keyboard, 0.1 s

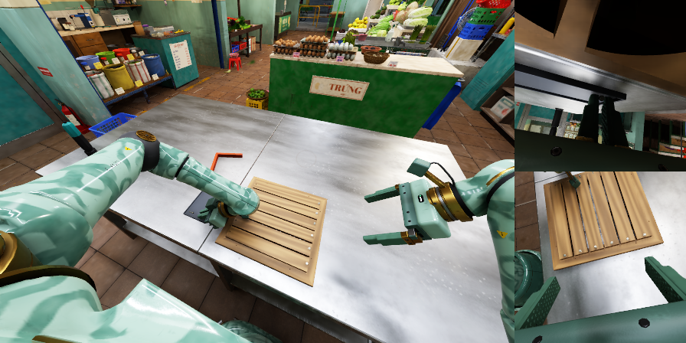R 272 370 209, -54 81 24, 42 1 91, 110. L -195 544 318, -77 61 16, -20 0 -98, 6. Base. Head 23 46. Camera 562, 0 72 70, 100 0 0

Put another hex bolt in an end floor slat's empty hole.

L> x6
